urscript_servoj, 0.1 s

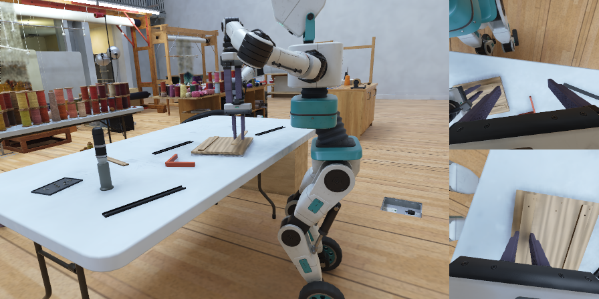R joints 91 15 -103 101 -92 77 -7, 394 -9 66, 0 0 -100, 100 7 0, 27. L joints 111 64 -80 123 -65 108 -115, 331 263 290, 0 0 -100, -1 100 0, 128. Torso joints 326. Base. Camera 0 1409 409, 30 -91 -26, -95 -30 -5
servoj([1.5842, 0.2546, -1.7913, 1.7612, -1.6012, 1.3510, -0.1283]) # right
rq_move(201) # right
servoj([1.9406, 1.1146, -1.4049, 2.1552, -1.1413, 1.8820, -2.0137]) # left
rq_move(0) # left
set_torso([0.326])
set_base([0.000, 0.000, 0.0000])

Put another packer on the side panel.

servoj([1.5547, 0.2515, -1.8134, 1.7528, -1.6368, 1.3237, -0.1253]) # right
rq_move(231) # right
